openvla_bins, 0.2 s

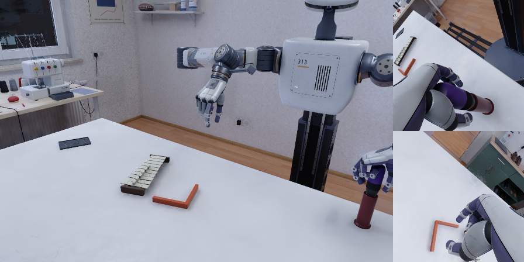R 54 -33 939, -1 93 38, -60 30 -74, 23, tips 15 20 124, 15 73 125, 6 44 74, -10 40 66, -21 39 60. L 536 159 850, 3 94 34, 62 25 -74, 51, tips 15 -14 125, 23 -79 125, 6 -79 125, -10 -40 66, -21 -39 60. Base. Camera 617, 1 -93 -38

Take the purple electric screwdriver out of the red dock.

128 128 128 128 128 128 62 128 128 128 128 128 128 128 128 128 128 128 128 128 128 128 127 131 129 128 128 128 133 128 128 128 128 128 128 128 128 128 128 128 128 128 128 128 128 128 128
